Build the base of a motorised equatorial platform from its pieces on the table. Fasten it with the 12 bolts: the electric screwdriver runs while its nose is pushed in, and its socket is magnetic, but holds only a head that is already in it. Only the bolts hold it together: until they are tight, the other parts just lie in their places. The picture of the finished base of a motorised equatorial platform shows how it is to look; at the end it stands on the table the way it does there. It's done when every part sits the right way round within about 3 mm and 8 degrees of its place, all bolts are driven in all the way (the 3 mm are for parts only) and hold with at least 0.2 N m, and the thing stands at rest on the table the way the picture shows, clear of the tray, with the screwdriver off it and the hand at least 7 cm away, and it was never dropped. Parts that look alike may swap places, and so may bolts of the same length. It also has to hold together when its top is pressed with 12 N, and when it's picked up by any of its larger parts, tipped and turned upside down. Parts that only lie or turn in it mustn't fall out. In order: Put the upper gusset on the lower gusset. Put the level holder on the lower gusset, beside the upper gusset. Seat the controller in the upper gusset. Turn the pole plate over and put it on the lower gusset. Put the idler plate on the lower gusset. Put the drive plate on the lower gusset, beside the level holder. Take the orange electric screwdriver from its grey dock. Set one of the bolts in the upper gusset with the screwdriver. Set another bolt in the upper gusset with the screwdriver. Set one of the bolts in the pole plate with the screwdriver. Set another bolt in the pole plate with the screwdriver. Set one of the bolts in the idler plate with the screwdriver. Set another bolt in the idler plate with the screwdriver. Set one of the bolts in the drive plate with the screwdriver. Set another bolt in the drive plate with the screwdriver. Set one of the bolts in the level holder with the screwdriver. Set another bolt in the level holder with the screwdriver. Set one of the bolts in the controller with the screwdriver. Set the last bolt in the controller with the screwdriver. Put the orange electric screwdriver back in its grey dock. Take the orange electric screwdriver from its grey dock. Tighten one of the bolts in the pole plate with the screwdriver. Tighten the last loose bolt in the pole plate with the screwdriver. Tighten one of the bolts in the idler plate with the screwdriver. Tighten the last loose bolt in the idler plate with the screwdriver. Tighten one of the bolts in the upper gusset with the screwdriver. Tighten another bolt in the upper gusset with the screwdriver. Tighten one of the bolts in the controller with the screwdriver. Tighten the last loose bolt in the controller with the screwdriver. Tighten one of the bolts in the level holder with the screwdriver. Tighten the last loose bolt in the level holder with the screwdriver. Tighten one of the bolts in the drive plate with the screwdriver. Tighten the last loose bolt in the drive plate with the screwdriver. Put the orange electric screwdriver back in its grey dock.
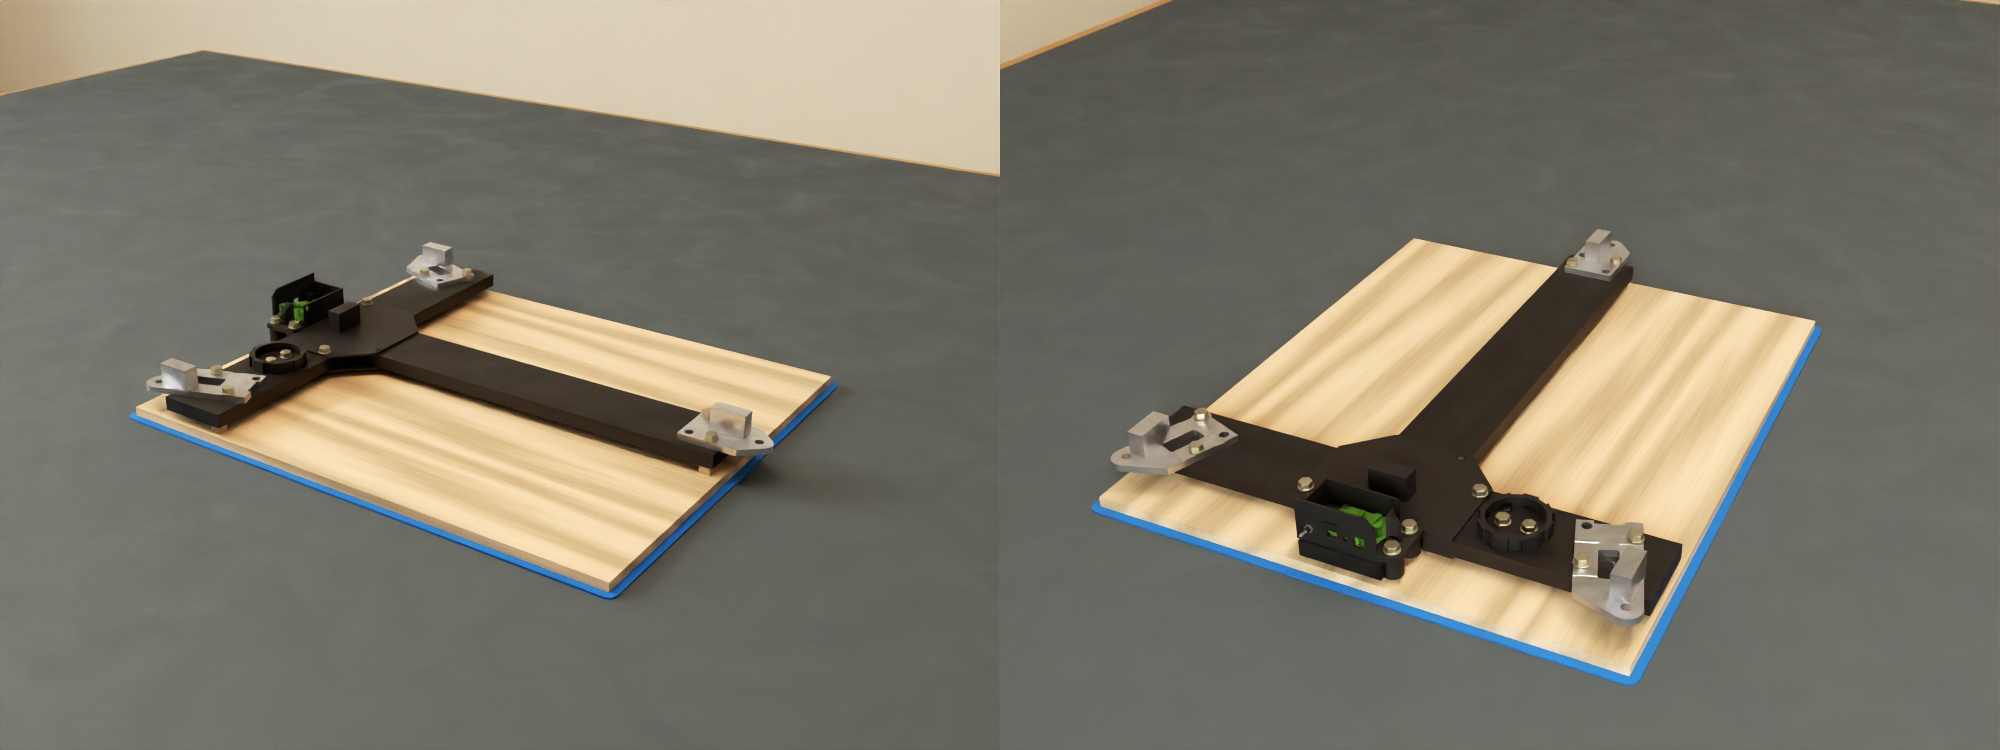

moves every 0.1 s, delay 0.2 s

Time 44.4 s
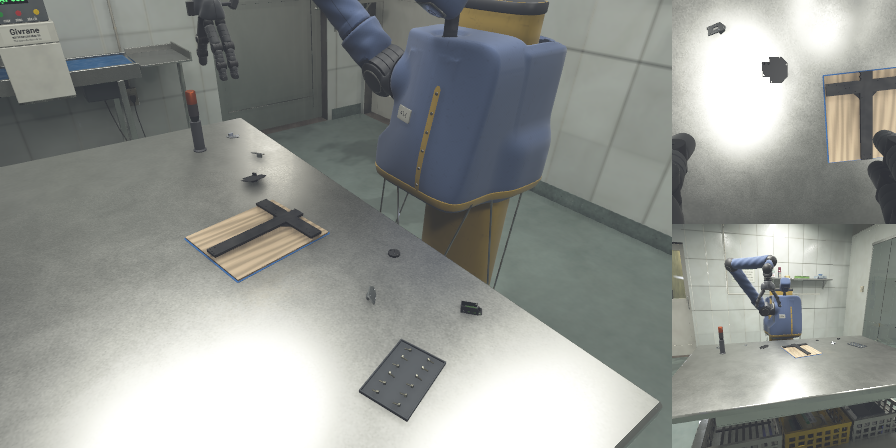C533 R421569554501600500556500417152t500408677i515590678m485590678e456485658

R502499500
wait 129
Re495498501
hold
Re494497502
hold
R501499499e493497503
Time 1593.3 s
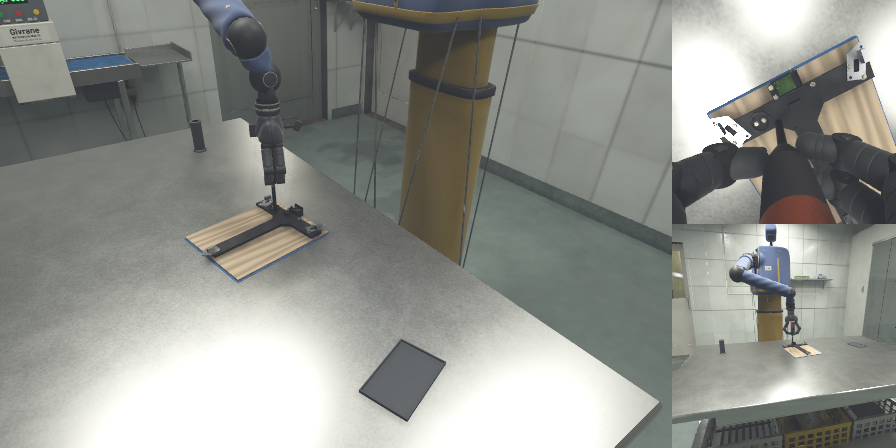C533 R459634515501600492523492403020t500477658i515518660m485521660e400511605

hold
hold
hold
hold
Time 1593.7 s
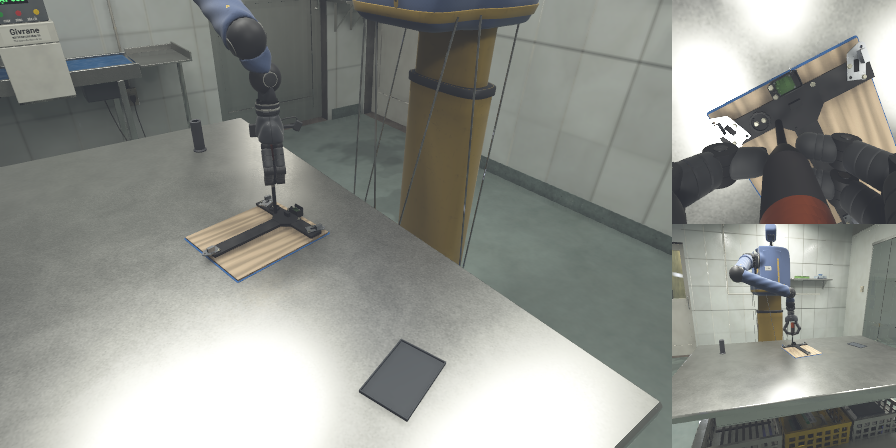C533 R459634515501600492523492403020t500477658i515518660m485521660e400511605

Re519572534
hold
R501505502
R502506502
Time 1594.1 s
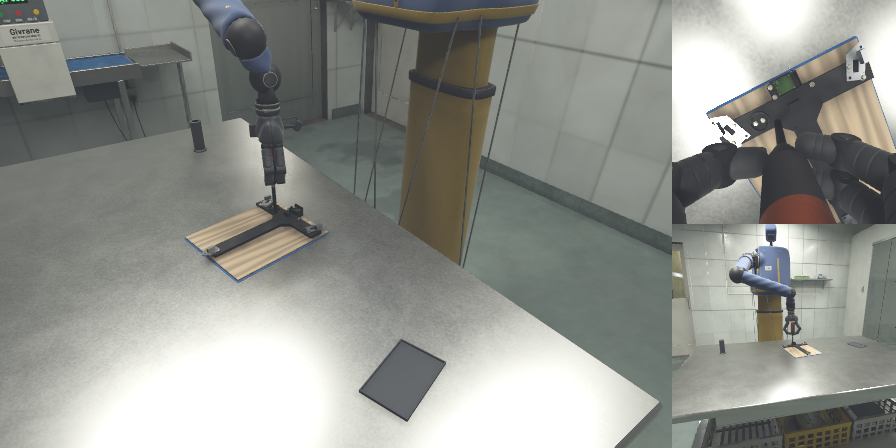C533 R459634515501600492524492403020t500477658i515518659m485521660e403526612

hold
hold
hold
hold
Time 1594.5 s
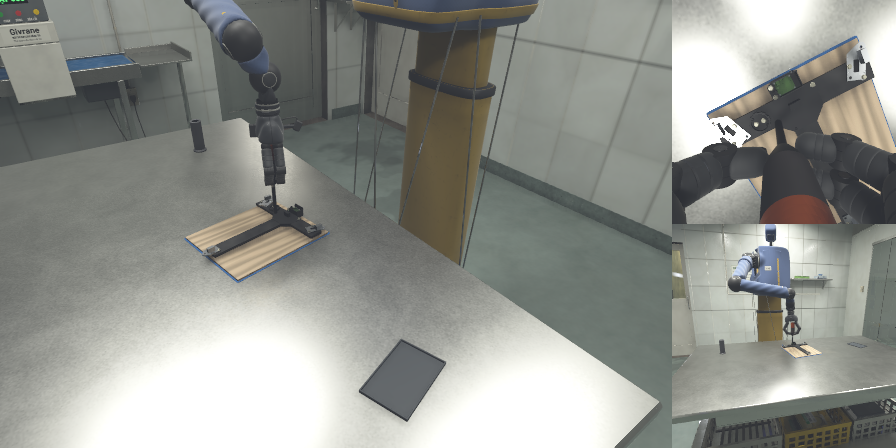C533 R459634515501600491523491403020t500477657i515518660m485521660e404529613

hold
hold
hold
hold
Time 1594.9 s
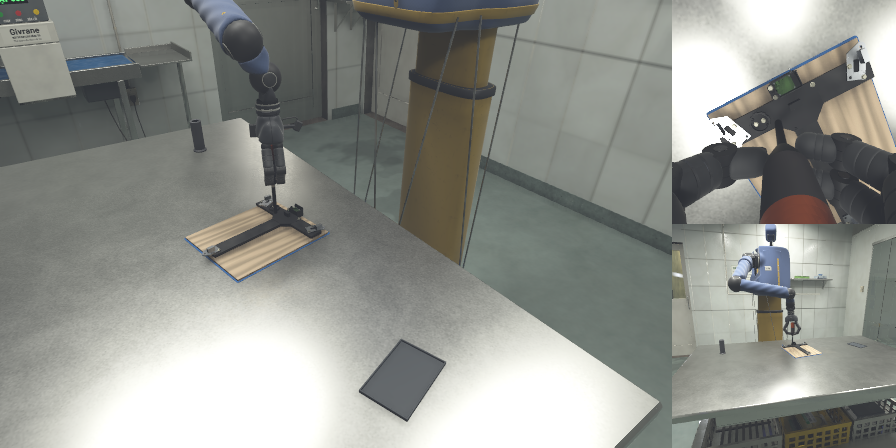C533 R459634515501600491523491403020t500477657i515518660m485521660e404529613

Re507517507
Re507517507
R502504501e504510505
R502500500e501501501
R502496500e496491498
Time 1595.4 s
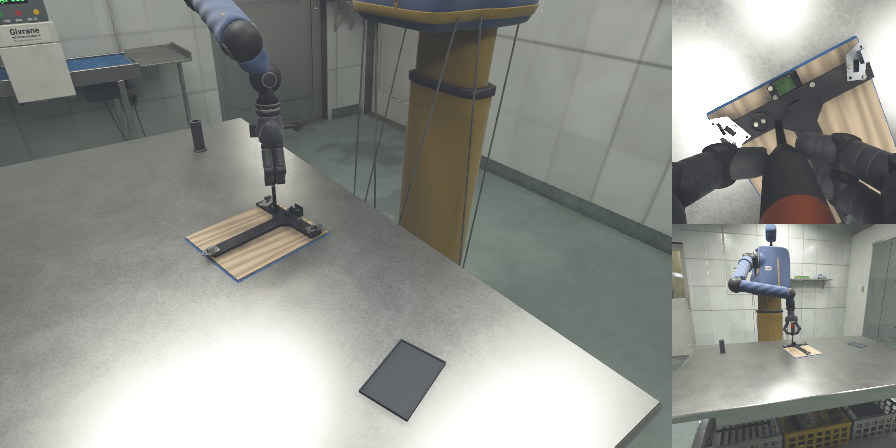C533 R459634515501600491523491403020t500477658i515518660m485521660e405530614

R502491500e494485496
R502489500e494484496
R502487500e493482495
R503489501e494483495
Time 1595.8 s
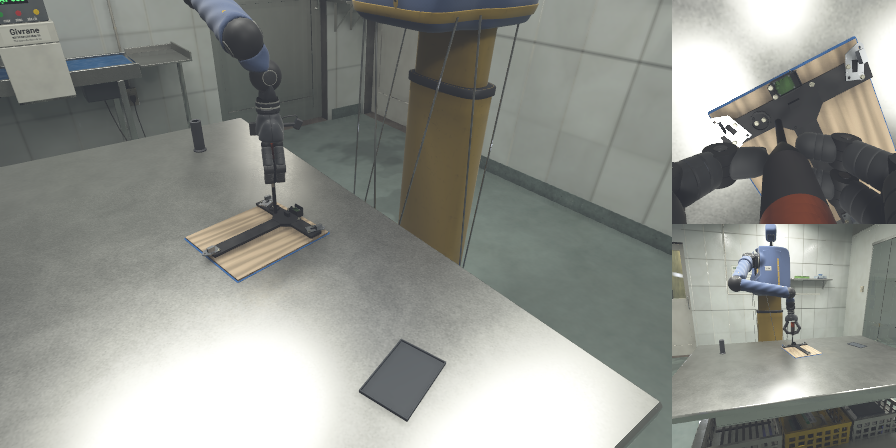C533 R459633515501600492523492403020t500477658i515518660m485521660e404528613

R506490502e496485495
R511491504e496484493
R516494506e496482490
R518497507e498483489
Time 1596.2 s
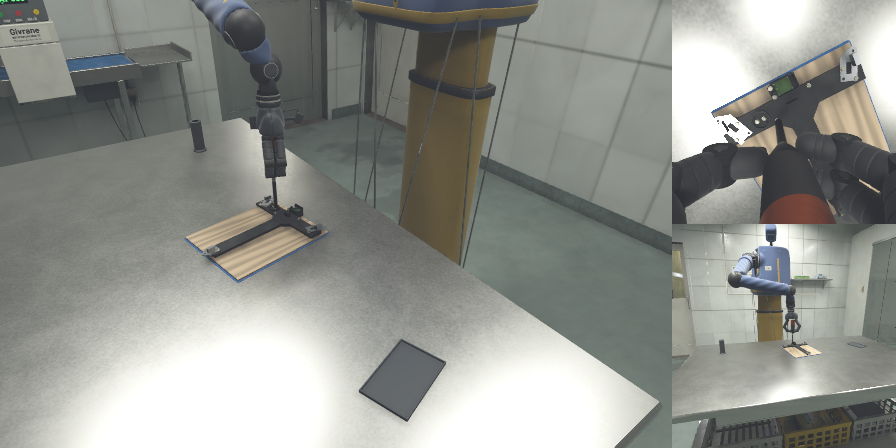C533 R460629515501600491523491403020t500477658i515518660m485521660e401520610

R516501506e500488490
R511503504e500492493
R506504502e499492494
R503502501
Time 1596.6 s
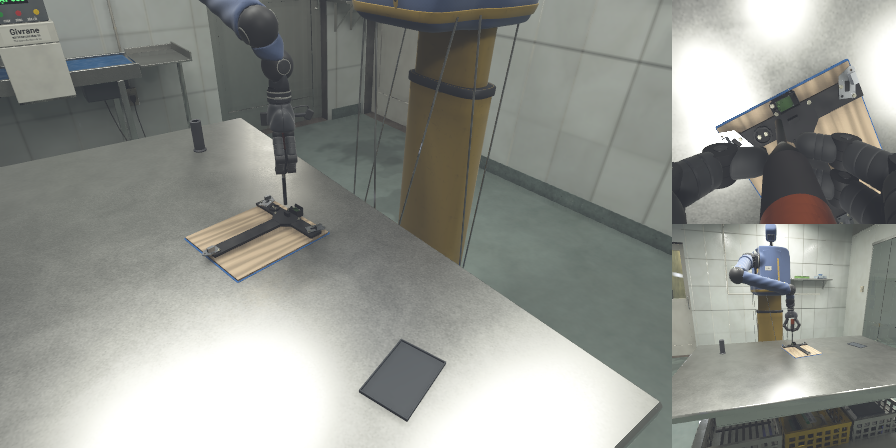C533 R466628518501600491523491403020t500477658i515518660m485521660e400513605

R502500500
hold
hold
hold
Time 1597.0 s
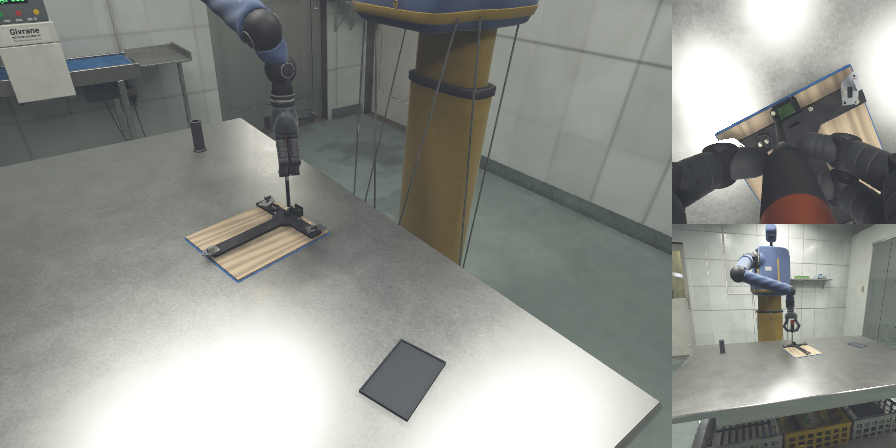C533 R468630519501600491523491403020t500477658i515518660m485521660e400511604

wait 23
R501500500
R501502500
R501504499
R501504499
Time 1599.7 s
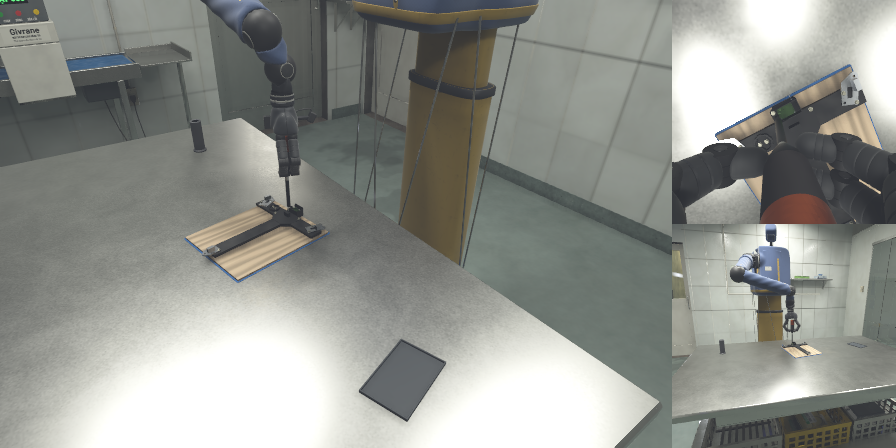C533 R468630519502600491523491403020t500477658i515518660m485521660e400512604

R501504500
R501502500
R502503500
R502504500
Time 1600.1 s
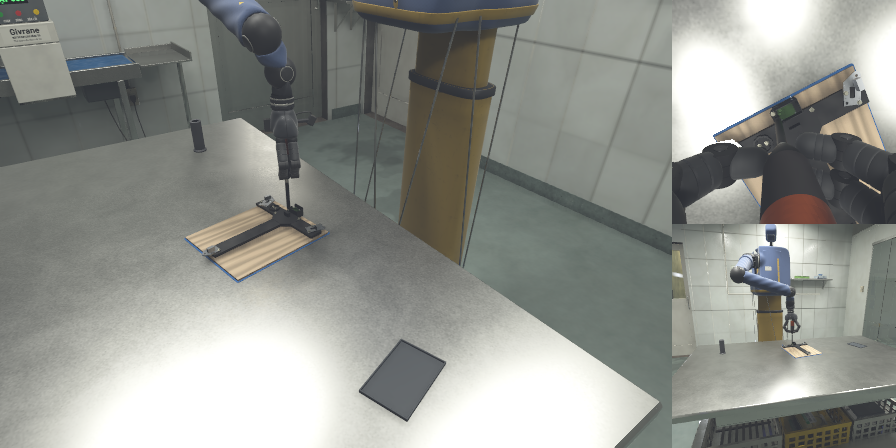C533 R467632519501600491523491403020t500477658i515518660m485521660e401513604

hold
R501503500
R502504500
hold
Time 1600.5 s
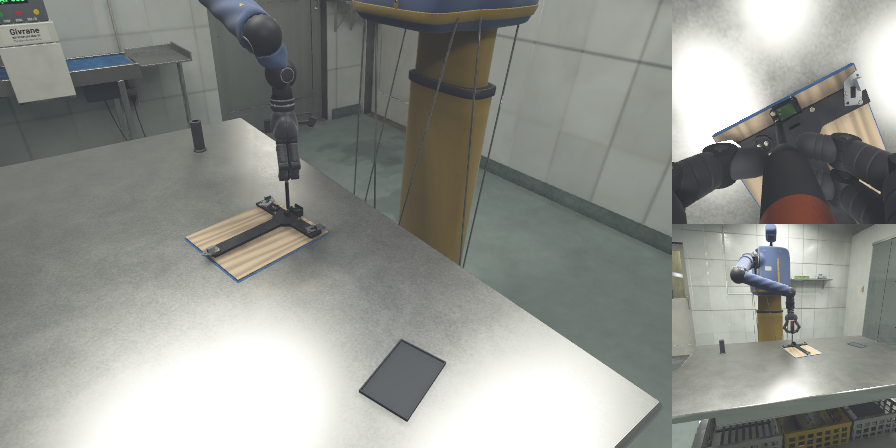C533 R467633518501600491523491403020t500477658i515518660m485521660e401513604

hold
R502504500
hold
R501504500
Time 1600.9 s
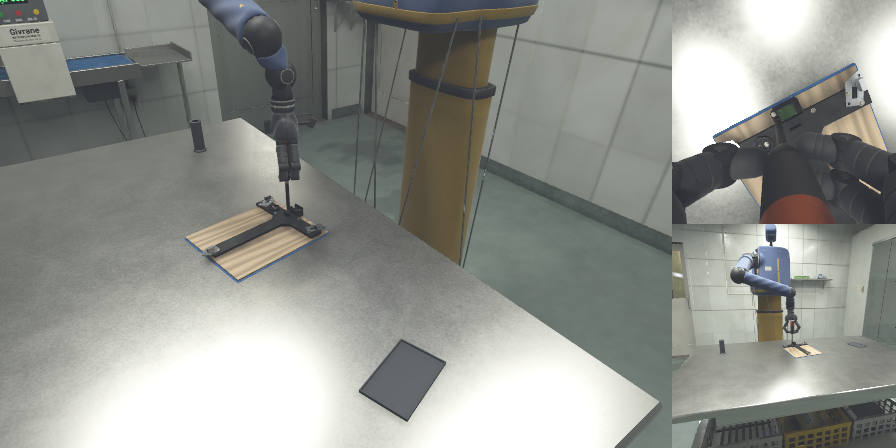C533 R467633519501600492523492403020t500477658i515518660m485521660e401514604

hold
R502504500
hold
hold
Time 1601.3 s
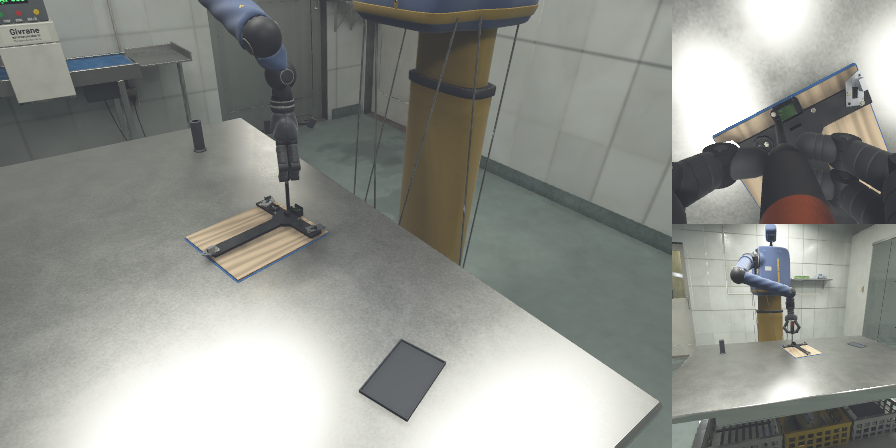C533 R467633519501600492523492403020t500477658i515518660m485521660e401514604

R502505500
hold
hold
hold
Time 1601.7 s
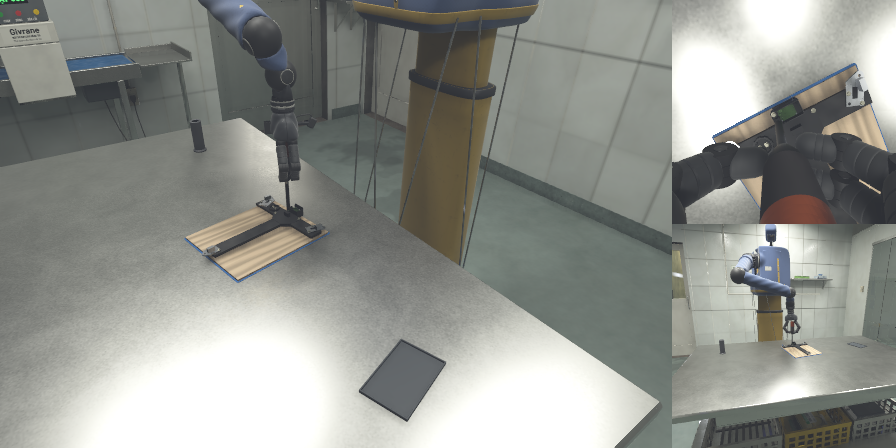C533 R467634519501600492523492403020t500477658i515518660m485521660e401514604

hold
hold
Re519567534
hold
